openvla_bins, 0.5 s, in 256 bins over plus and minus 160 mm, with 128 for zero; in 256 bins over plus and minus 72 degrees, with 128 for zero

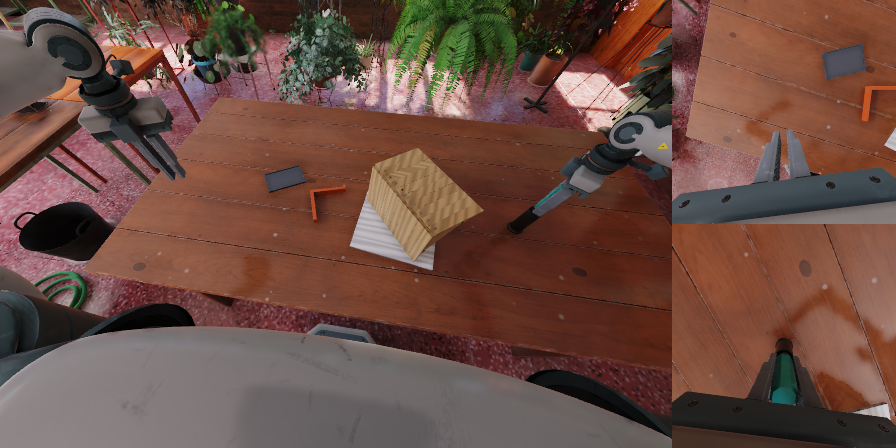R 609 -49 662, 0 53 85, -69 62 -38, 28. L -392 -125 547, 1 53 85, 96 -25 15, 12. Base. Camera 655, 0 -53 -85

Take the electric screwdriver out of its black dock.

128 106 92 128 128 128 0 128 128 128 128 128 128 24 128 128 128
